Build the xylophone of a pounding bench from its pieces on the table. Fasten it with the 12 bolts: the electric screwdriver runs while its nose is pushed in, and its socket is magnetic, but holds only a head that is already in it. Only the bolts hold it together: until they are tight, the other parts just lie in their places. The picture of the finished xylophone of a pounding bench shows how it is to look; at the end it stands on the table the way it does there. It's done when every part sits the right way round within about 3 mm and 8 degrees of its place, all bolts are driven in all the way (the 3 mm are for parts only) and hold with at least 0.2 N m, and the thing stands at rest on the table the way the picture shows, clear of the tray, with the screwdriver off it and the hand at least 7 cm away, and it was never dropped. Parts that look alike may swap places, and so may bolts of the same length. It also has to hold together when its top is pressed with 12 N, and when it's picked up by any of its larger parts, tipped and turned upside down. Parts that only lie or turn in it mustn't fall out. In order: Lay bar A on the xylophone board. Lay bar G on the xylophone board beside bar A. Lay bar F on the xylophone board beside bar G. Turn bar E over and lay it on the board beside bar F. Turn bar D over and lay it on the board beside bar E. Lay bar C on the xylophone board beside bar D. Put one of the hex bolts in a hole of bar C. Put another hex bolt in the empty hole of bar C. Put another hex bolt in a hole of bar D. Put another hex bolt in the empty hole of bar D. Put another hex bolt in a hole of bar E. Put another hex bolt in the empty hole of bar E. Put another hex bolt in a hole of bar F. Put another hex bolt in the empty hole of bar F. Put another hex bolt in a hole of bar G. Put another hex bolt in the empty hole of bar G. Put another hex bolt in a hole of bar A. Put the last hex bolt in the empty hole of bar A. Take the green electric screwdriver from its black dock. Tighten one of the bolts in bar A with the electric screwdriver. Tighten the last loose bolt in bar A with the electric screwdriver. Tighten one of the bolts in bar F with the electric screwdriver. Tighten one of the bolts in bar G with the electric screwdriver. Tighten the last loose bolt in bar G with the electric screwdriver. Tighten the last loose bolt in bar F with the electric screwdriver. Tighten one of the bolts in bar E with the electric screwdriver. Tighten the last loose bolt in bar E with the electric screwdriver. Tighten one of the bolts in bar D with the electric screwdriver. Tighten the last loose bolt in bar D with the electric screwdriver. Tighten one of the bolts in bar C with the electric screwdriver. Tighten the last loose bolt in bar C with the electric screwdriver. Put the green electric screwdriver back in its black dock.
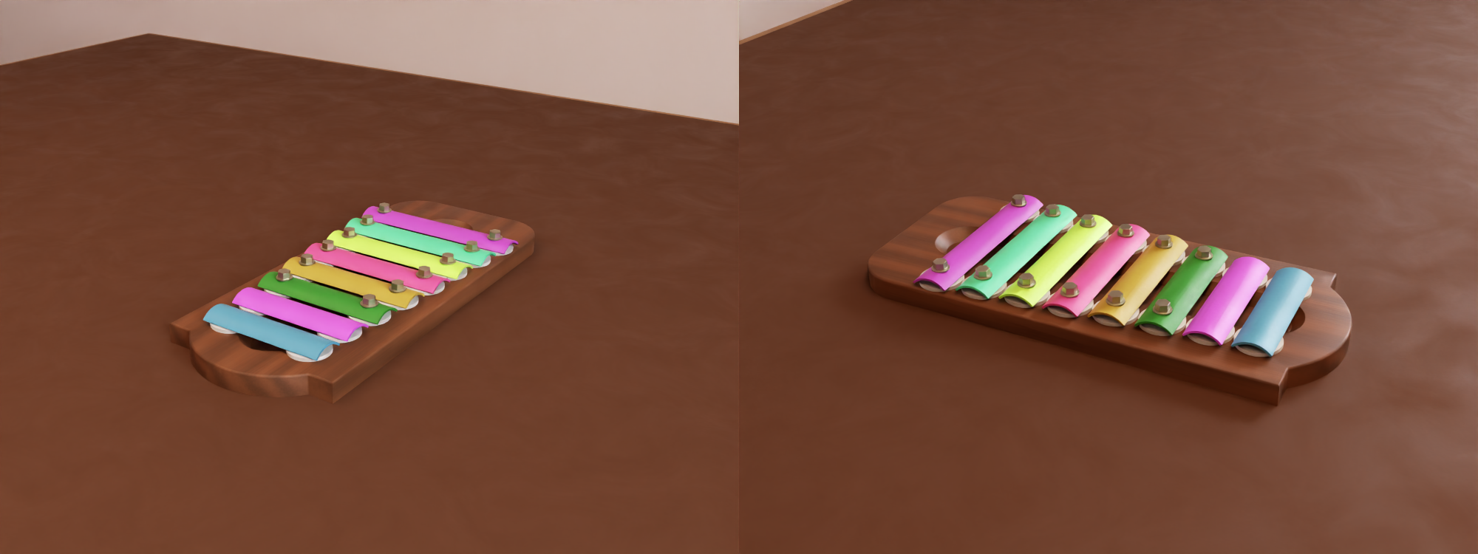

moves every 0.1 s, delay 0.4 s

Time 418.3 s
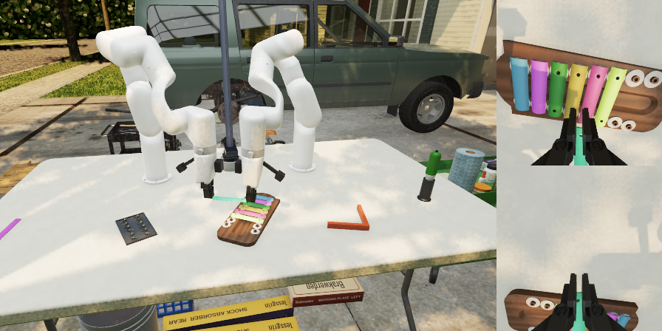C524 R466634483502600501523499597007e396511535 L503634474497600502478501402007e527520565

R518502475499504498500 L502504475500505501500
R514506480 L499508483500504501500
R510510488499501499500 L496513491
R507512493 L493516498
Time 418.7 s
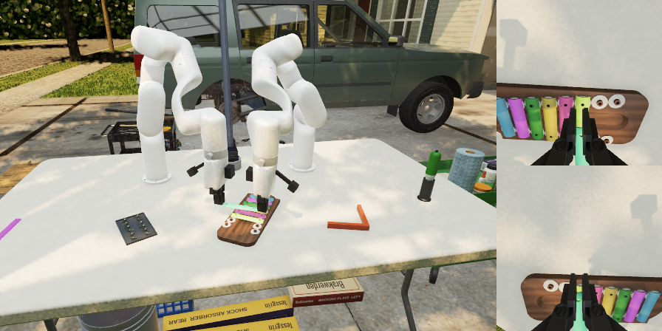C524 R476634471503600500534499594007e423513543 L512634459497600502467501406007e524524554

R506511497 L492515503
R506507498 L493511503
R506503498 Le502500498
R506499498499500498500 L492503504
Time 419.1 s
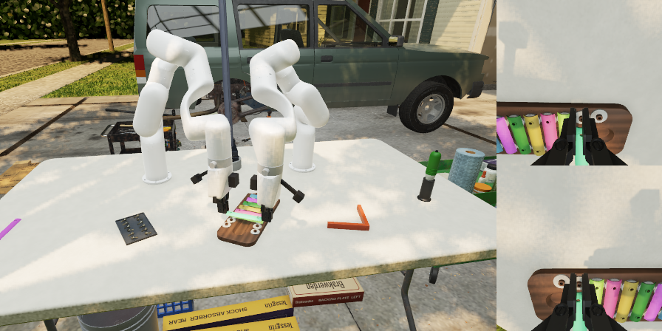C524 R479638465503600500537499593007e435518543 L514637451497600502464501407007e521530547

R505497497
hold
R506497498
hold
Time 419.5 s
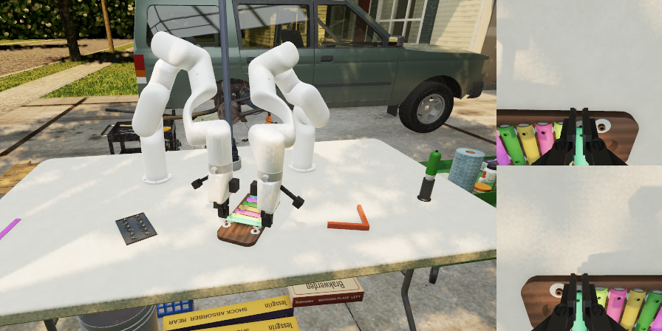C524 R479642465503600500537499593007e439521542 L514641451497600502464501407007e520531545

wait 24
Re496498497 L492501503501502502500
R506497499499501498500 L491502502501504502500
R506498500499502498500 L490504502501504501500
R506500501499502499500 L491505503501503501500
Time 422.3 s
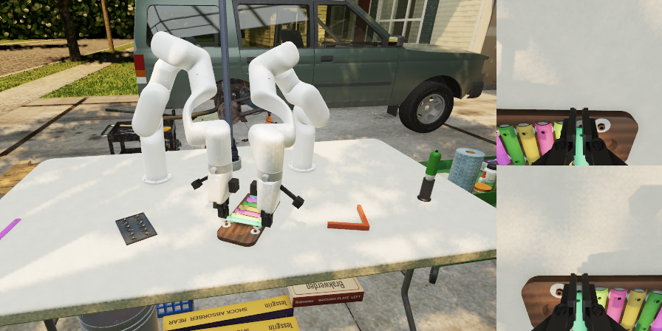C524 R479642465503600499537499593007e439521542 L514641451497600501464500407007e520531545

R506500499 L491505504
R506499498 L492504503
R505499498499500498500 L493504503
R503499498 L495503502
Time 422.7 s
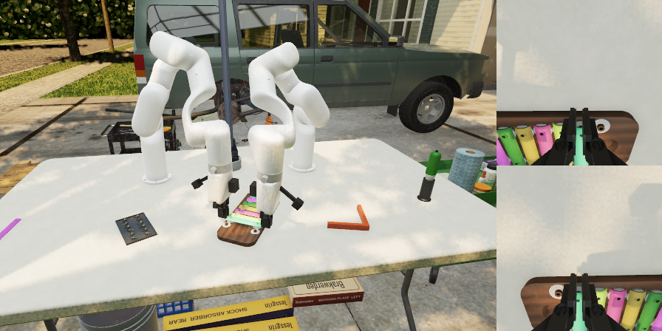C524 R479642465503600499539499592007e438520541 L514642451497600502462501408007e520532545

R501499498 L497502502
R500499498 L500502501
R499499498 L502501501
R496498500 L505499500
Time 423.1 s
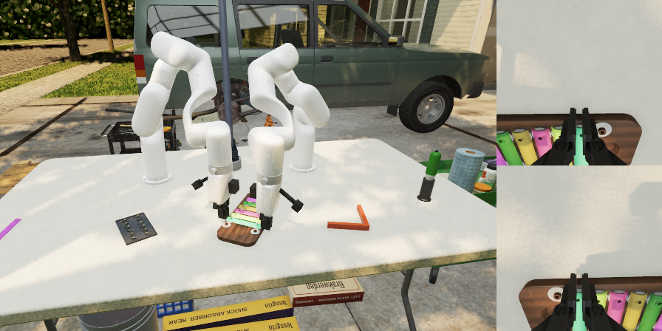C524 R479643466503600499540500592007e439521542 L514644451497600502461501408007e520532544

R495497502 L506497499
R497499502 L505497498
hold
R499500500
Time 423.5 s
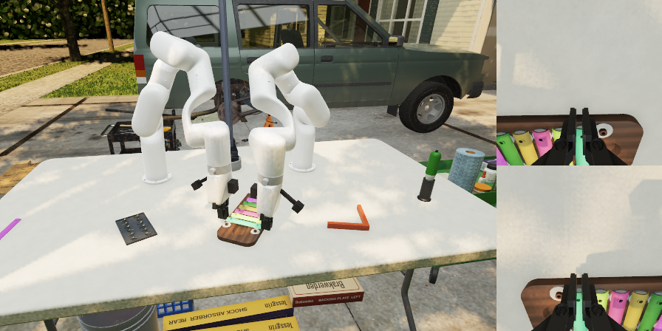C524 R478643465504600498540500592006e438520541 L514644451496600503460501408007e520532544

hold
hold
hold
hold
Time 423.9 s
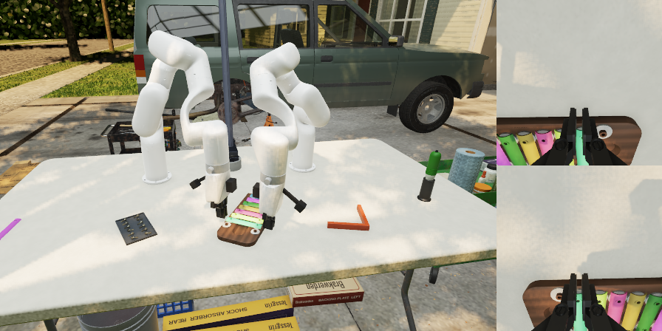C524 R477642466504600498540500592007e436519542 L516643451496600503460501408007e521532543

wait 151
R499499500500499500500 L500500500500499500500
R499499500500497500500 L499499499500498500500
R500501500500497500500 L499499499500497500500
R501503500500497500500 L499499499500497500500
R501503499 L498501500
R502503499 L497501501
R504502499 L495501502
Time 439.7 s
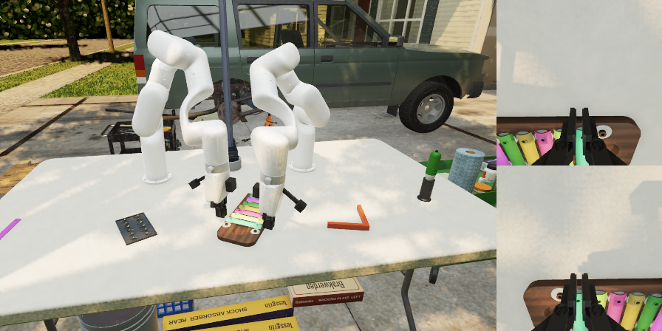C524 R477642466504600498538500593007e436519542 L516643451496600503462501408007e521532543

R505500498 L495501502
R505498497 L495500502
R505499499 L496500502
L495500502500500500500
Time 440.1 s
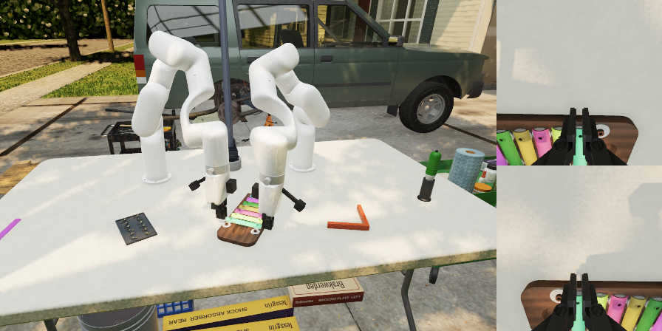C524 R477643465504600499535500594007e437520541 L515643451496600502464501407007e520532544

R504498499
hold
hold
hold
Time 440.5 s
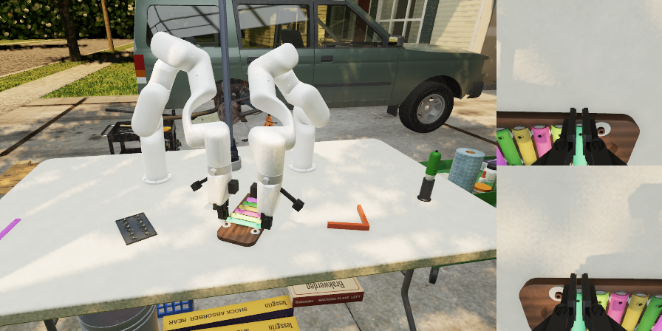C524 R478643465504600499535500593006e439521541 L514643451496600502465501406007e520532544

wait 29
R504499500499501499500 L494501502500502501500
R503499500499502499500 L493502502
R502500501 L495501502
R500500501500500499500 L497501501501501501500
R499501501 L499500501
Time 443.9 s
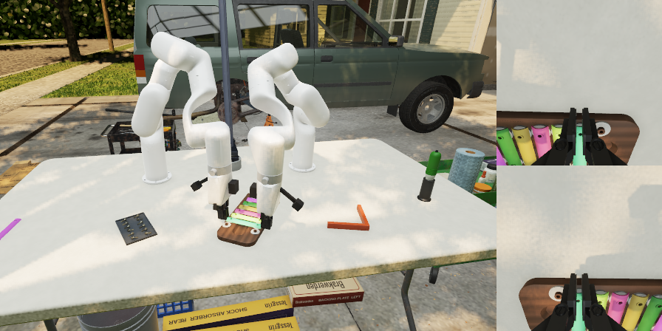C524 R478643465503600499535500594007e439521541 L514643451497600502465501406007e519532544

R498500502 L502499500
R496499503 L505498498
R494497503 L508496496
hold
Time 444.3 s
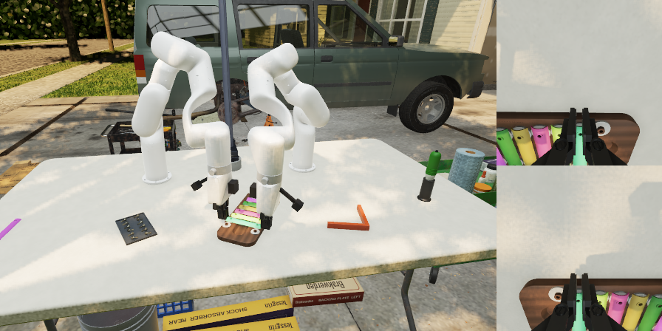C524 R478643465504600499537500593006e438521542 L514643451497600502464501407007e519533544

hold
hold
hold
hold
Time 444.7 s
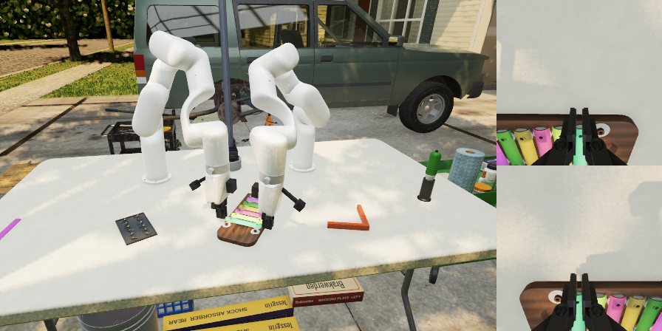C524 R477643466504600499537500593007e437519542 L516642450496600502463501407007e520532544

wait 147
R500499500
R500494500
R498488499e488494500
R489484494500502500500
R476483489500505500510
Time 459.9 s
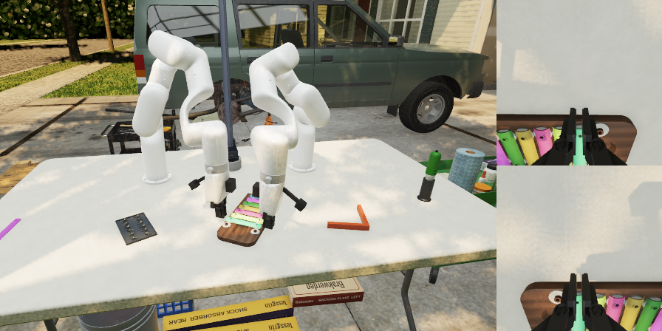C524 R476643466504600499537500593007e436519542 L516642450496600502463501407007e520532544

R464485486501507500500
R457490485501508501500e474491493
R453492483501509501500
R451494485501510500500
